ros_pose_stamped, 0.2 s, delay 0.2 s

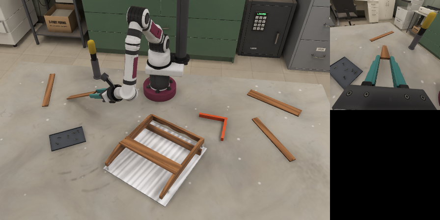R 226 -255 147, -44 -77 -47, -87 49 2, 29. Camera 1177 186 997, -72 -10 -69, -13 99 0
pose: {position: {x: 0.2255, y: -0.2548, z: 0.1471}, orientation: {x: 0.437, y: -0.737, z: 0.253, w: 0.449}}
gripper: {position: 0.0287}

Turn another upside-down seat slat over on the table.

pose: {position: {x: 0.2407, y: -0.2246, z: 0.0867}, orientation: {x: 0.486, y: -0.840, z: 0.115, w: 0.212}}
gripper: {position: 0.0000}
